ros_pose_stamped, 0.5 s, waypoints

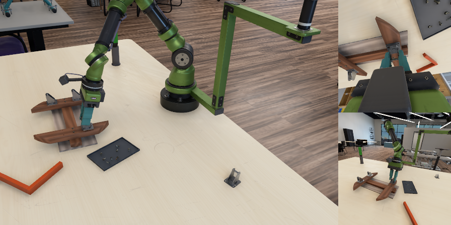R 425 76 80, 27 -3 -96, 11 99 0, 24. Camera 602 977 674, -42 -74 -54, -88 47 3
pose: {position: {x: 0.4245, y: 0.0756, z: 0.0803}, orientation: {x: 0.053, y: 0.989, z: -0.008, w: 0.138}}
gripper: {position: 0.0242}

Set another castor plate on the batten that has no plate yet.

pose: {position: {x: 0.4248, y: 0.0761, z: 0.0789}, orientation: {x: 0.053, y: 0.989, z: -0.008, w: 0.139}}
gripper: {position: 0.0002}
